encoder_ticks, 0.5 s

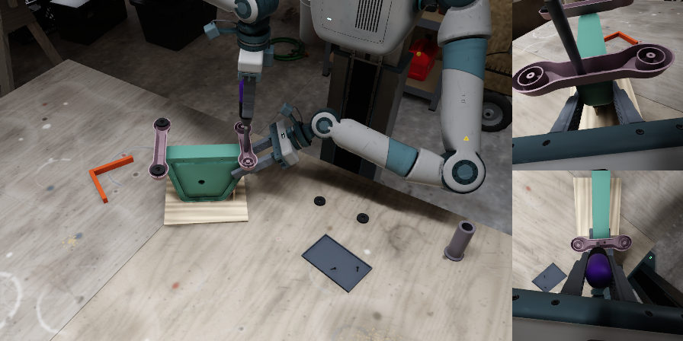R joints 104 23 -94 107 -77 93 -35, 536 -69 330, -2 -8 -100, -88 -48 5, 33. L joints 38 25 -71 120 -165 52 35, 539 -107 122, 52 -69 -50, -79 -61 1, 47. Torso joints 746. Base. Camera 1266 409 976, -61 -38 -70, -53 85 0
3227,2315,982,3267,1171,3101,1646,33,2475,2334,1242,3412,165,2642,2447,47,746,0,0,2048

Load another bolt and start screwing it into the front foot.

3234,2307,975,3276,1153,3104,1659,23,2487,2331,1234,3408,179,2647,2438,37,746,0,0,2048
